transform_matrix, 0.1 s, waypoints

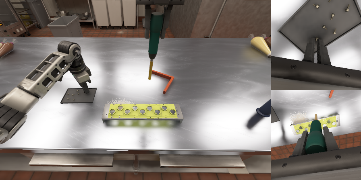R 484 -56 306, 2 1 -100, 0 -100 -1, 34. L 542 245 17, 0 0 -100, 77 64 0, 8. Base. Head 0 45. Camera 122 0 435, 71 0 -71, 0 -100 0
right matrix: 1.000 -0.002 0.023 0.484 -0.002 -1.000 0.006 -0.056 0.023 -0.006 -1.000 0.306; gripper: 0.034
left matrix: -0.635 0.773 0.002 0.542 0.773 0.635 0.002 0.245 0.000 0.002 -1.000 0.017; gripper: 0.008
base: 0.000 0.000 0.000
head: 0.002 0.784

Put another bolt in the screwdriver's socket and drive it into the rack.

right matrix: 1.000 -0.007 0.008 0.483 -0.007 -1.000 0.001 -0.055 0.008 -0.001 -1.000 0.307; gripper: 0.025
left matrix: -0.636 0.772 0.003 0.542 0.772 0.636 0.001 0.245 -0.001 0.003 -1.000 0.015; gripper: 0.009
base: 0.001 0.000 0.000
head: -0.002 0.771
